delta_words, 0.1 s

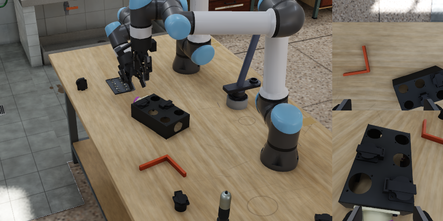R -109 1053 1789, 41 74 -53, -64 -18 -75, 64. L -76 821 1490, 0 100 0, -41 0 91, 85. Camera 1946, 1 55 83, 100 -2 0

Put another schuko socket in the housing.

R left 8 down 2 away 38 tipnear 2 ccw 5 tipleft 8 open 1 L right 0 tipaway 0
